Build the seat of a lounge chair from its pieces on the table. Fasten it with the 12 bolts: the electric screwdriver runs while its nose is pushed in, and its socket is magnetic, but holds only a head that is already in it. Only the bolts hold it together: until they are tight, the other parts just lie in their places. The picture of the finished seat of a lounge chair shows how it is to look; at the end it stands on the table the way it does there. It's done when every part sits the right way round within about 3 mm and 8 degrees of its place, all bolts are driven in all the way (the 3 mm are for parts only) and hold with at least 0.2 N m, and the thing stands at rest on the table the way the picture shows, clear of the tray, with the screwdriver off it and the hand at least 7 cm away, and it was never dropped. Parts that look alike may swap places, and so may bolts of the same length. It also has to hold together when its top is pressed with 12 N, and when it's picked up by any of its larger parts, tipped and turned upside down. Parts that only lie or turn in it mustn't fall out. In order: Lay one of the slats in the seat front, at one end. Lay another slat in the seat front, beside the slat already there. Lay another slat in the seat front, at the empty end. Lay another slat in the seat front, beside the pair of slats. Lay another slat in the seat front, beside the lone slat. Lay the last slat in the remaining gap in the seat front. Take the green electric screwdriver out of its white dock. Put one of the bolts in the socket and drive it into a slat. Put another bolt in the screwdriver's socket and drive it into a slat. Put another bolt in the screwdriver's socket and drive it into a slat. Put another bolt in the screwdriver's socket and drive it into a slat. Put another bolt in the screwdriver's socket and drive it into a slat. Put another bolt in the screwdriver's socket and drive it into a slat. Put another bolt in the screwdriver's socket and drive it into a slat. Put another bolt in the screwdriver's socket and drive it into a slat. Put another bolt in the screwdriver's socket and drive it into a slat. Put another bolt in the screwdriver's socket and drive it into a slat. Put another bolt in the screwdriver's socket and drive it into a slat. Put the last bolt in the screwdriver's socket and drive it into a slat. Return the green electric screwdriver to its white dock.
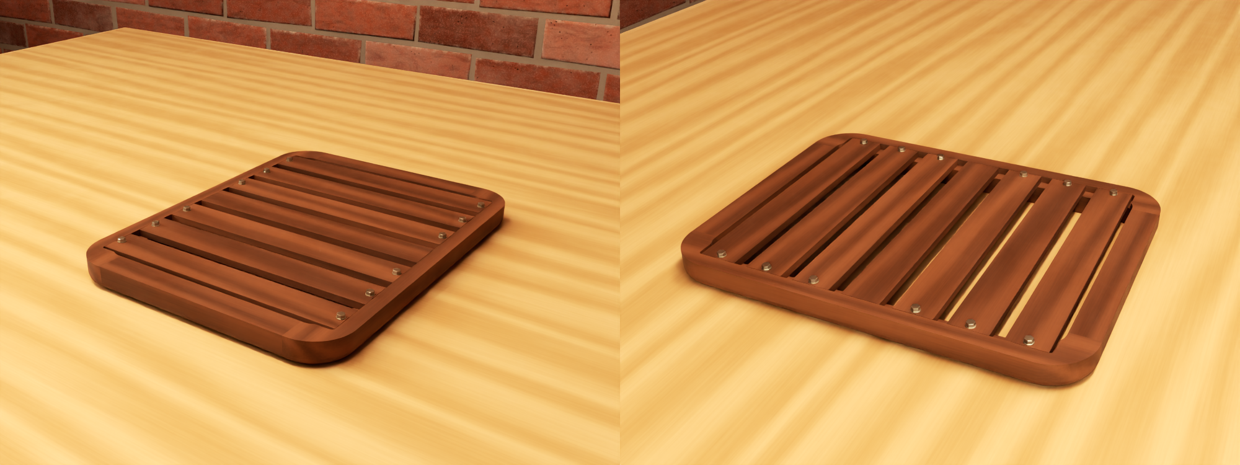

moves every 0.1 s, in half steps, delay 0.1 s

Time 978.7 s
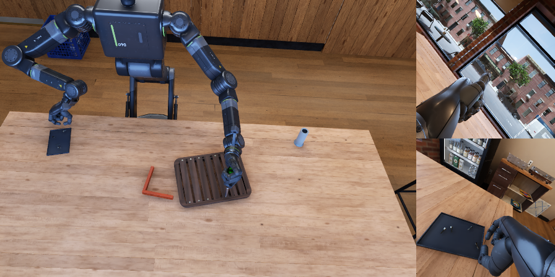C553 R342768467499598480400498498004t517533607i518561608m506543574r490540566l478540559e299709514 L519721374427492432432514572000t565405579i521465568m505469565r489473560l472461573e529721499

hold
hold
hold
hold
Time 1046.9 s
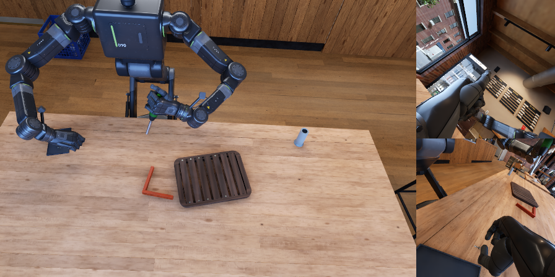C553 R362766441500598520600499507004t518533606i518561608m506543574r490540566l479539559e310707496 L453685451425478562549544575000t565405579i522466567m505469564r489473559l472461573e539711503

R496494508500556500500e457488547
R497496507500558500500
R497498507500560500500
R497500507499560498500
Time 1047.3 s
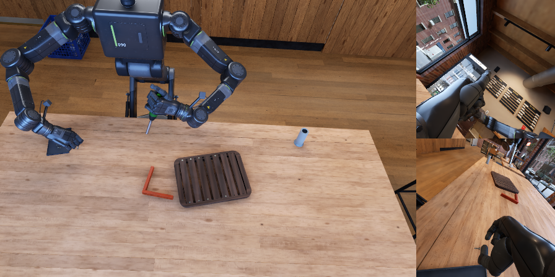C553 R362765443506598519595500470004t518533606i518561608m506543574r490540566l479539559e302705505 L453685451425478562549544575000t565405579i522466567m505469564r489473559l472461573e539711503

R496496505499560498500
R498496504500558500500
R499498506500558500500
R497500507500560500500
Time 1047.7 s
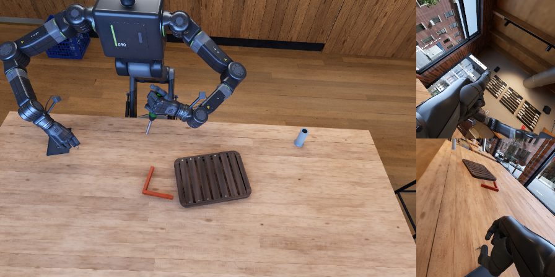C553 R362765444513598515576499435004t518533606i518561608m506543574r490540566l479539559e296702513 L453685451425478562549544575000t565405579i522466567m505469564r489473559l472461573e539711503

R497500507500560500500
R498500508500560500500
R500498507500558500500
R499496506500560500500
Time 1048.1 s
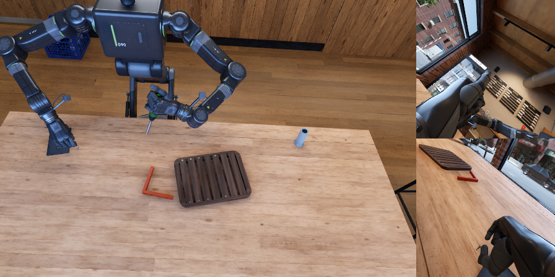C553 R362766445518598508544499410004t518533606i518561608m506543574r490540566l479539559e293701519 L453685451425478562549544575000t565405579i522466567m505469564r489473559l472461573e539711503

R498496504500560500500e500512507
R498498504498560501500
R498498504498560501500
R501498504500560500500
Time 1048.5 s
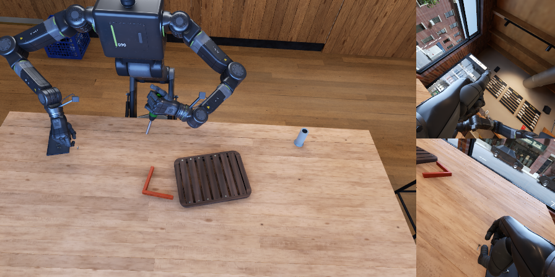C553 R363765445519598500505499400004t518533606i518561608m506543574r490540566l479539559e294704520 L453686451425478562549544575000t565405579i522466567m505469564r489473559l472461573e539711503

R501498504500560500500
R499498506500560500500
R499498506498558501500
R500498507500558500500
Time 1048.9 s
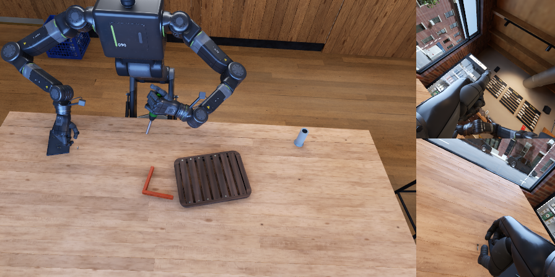C553 R363765445518598492465499406004t518533606i518561608m506543574r490540566l479539559e298711517 L453685451425478562549544575000t565405579i522466567m505469564r489473559l472461573e539711503

R501498504500560500500e539536468
R501500504500560500500
R502504503501560502500
R502508506501558502500
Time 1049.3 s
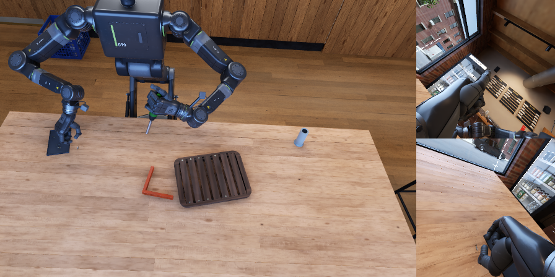C553 R363765444514598485431498428004t518533606i518561608m506543574r490540566l479539560e306719511 L453685451425478562549544575000t565405579i522466567m505469564r489473559l472461573e539711503

R502508506501546502500
R501510504500528500500
R499510503500514500500
R499510503
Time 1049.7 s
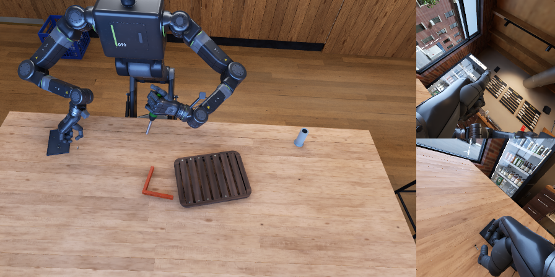C553 R364767444509598482414499449004t518533606i518561608m506543574r490540566l479539559e312724508 L453686451425478562549544575000t565405579i522466567m505469564r489473559l472461573e539711503

R499506503501504502500
R501504502500504500500
hold
hold
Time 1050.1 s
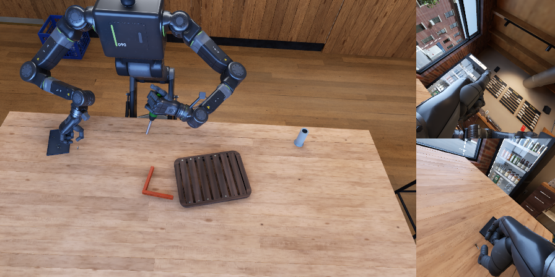C553 R364769444508598482412498452004t518533606i518561608m506543574r490540566l479539560e313725508 L453685451425478562549544575000t565405579i522466567m505469564r489473559l472461573e539711503

hold
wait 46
R500510500
R500536493e505506497
R503550491503498501500
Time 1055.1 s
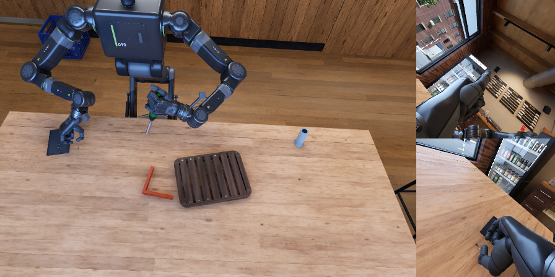C553 R364772443508598482412499452004t518533606i518561608m506543574r490540566l479539559e314726508 L453685451425478562549544575000t565405579i522466567m505469564r489473559l472461573e539711503

R501542494
R500526500500500500500
R499516503
R499510503
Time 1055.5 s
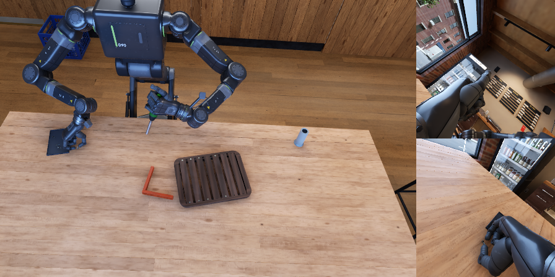C553 R364778442508598482412499452003t518533606i518560607m506543574r490540566l479539560e315728508 L453685451425478562549544575000t565405579i522466567m505469564r489473559l472461573e539711503

R498508501
Rt499500501
Rt499501501i500499501
R497506502
Rt500503499i500497499m500500498r500500499l500500499
Rt501506498i501495498m500500497r500500497l500500497
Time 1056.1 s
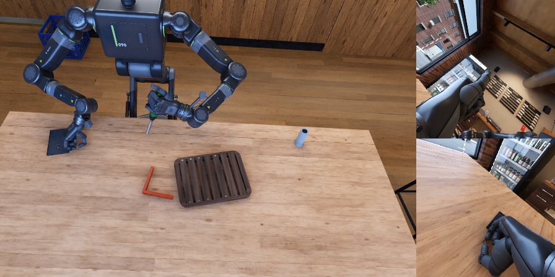C553 R364778442508598482412498452002t518534606i518559607m506543574r490540566l479539559e315728508 L453685451425478562549544575000t565405579i522466567m505469564r489473559l472461573e539711503

Ri501495498m500500497l501500497
Rt500504499m500500497r500500497
R501504504i500498500m500500497r500500497l501501497
Rt500502500i500498500m500500497
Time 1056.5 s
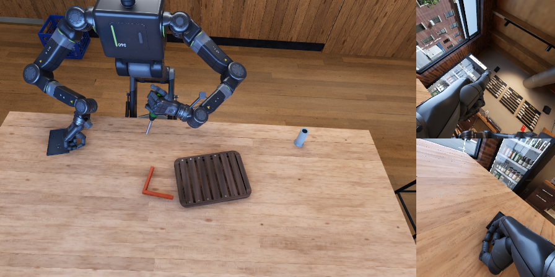C553 R364779442508598482412498452000t518540604i519554605m506543570r490540562l480539556e315728508 L453685451425478562549544575000t565405579i522466567m505469564r489473559l472461573e539711503

Rt500502500m500500497r500500497l500500498
R501498504t500503500i501497500m500500497r500500497l500500498
R501494504m500500497l500500498
R501488502t500503499m500500497r499501498l500501498
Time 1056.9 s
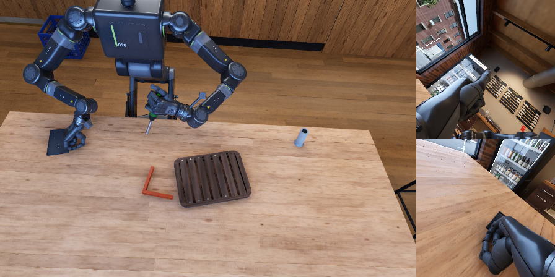C553 R364779442508598482412498452000t519540604i519554606m506543566r491540559l479540553e315728508 L453685451425478562549544575000t565405579i522466567m505469564r489473559l472461573e539711503

R500482500t500504498i500496498m500501498
R500478500l500501499
R499476503m500501499r500501499l500501499
R499482503m500501499
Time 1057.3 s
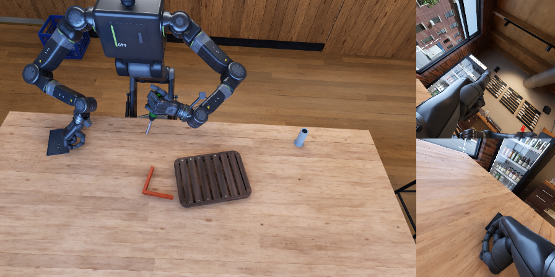C553 R364776443508598482412499452000t518540605i519554606m506544563r490541557l479541551e315727508 L453685451425478562549544575000t565405579i522466567m505469564r489473559l472461573e539711503

Rr500501499
Rr500502499
hold
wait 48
Ri501495498
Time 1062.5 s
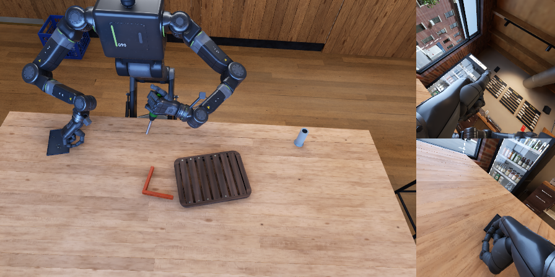C553 R364774443508598482412499452000t518540605i519554606m506545563r490543556l478541551e314727508 L453685451425478562549544575000t565405579i522466567m505469564r489473559l472461573e539711503

hold
hold
hold
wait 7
R500488500 L492492505498502501500
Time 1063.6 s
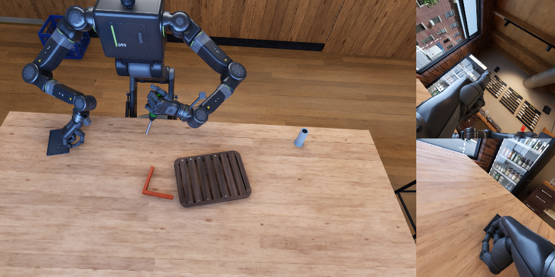C553 R364774443508598482412499452000t518540605i519553607m506545563r490543556l478541551e314727508 L453685451425478562549544575000t565405579i522466567m505469564r489473559l472461573e539711503

R500466500 L475482509497510502500
R500444500499496496500e487476492 L451474513495518503500
R503432501501488490500 L424476519492528505500
R503434501501482483500 L406482524489536509500
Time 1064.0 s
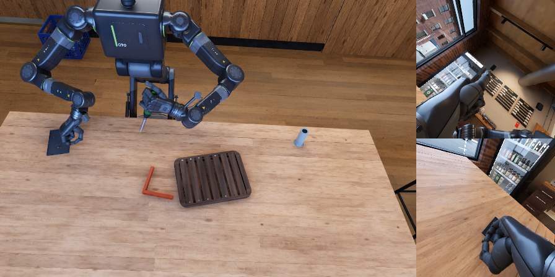C553 R365765442511598482414501449000t518540605i519553607m506545563r490543556l478541551e312723507 L445682453433477570556547568000t565405579i522466567m505469564r489473559l472461573e533712496

R506446501501478480500 L397484525489538509500
R506456501500476478500 L397484525489538509500
R508464502499476479500 L399482525489538509500
R509474503499476479500 L410482523490534511500
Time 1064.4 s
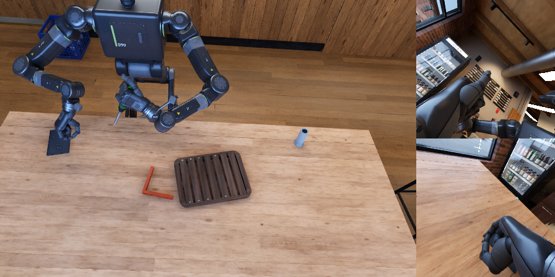C553 R366756443527595486424512437000t518540605i519553607m506545563r490543556l478541551e306718510 L426680459456478587568555548000t565405579i522466567m505469564r489473559l472461573e514715482

R510480501500476478500 L426484518491528508500
R511482498500476478500 L450488511493518504500
R511482498500476478500 L477492505
R511482498499476479500 L498496504498502501500
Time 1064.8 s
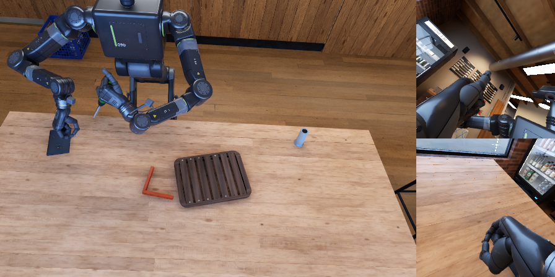C553 R368752443543590492438522425000t518540605i519553607m506545563r490543556l478541551e301714515 L416678461469480593572560536000t565405579i522466567m505469564r489473559l472461573e500714476

R510484501499478479500
R509484499500478481500
R507486500501478480500
R507486500500480481500t501505498
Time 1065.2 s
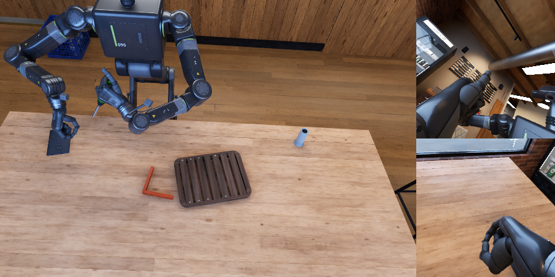C553 R370750443553584498452529417000t518540605i519553607m506545563r490543556l478541551e298712518 L416678461469480593571560536000t565405579i522466567m505469564r489473559l472461573e500714476

R510486501500480481500e488482510
R510486501500480481500
R512486500501480483500
R512488500501480483500
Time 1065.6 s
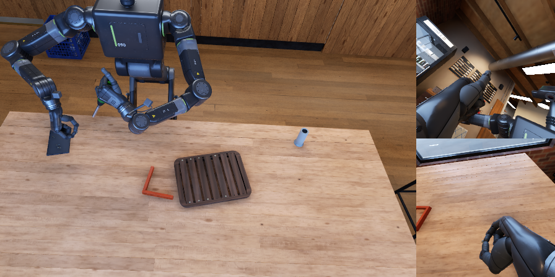C553 R372747443565576507469535411000t518540606i519553607m506545563r490543556l478541551e295708521 L416678461469480593571560536000t565405579i522466567m505469564r489473559l472461573e500714476

R511486498500480481500 L501496502498500501500
R511486498500480481500
R512488500500480481500
R512488500500480481500
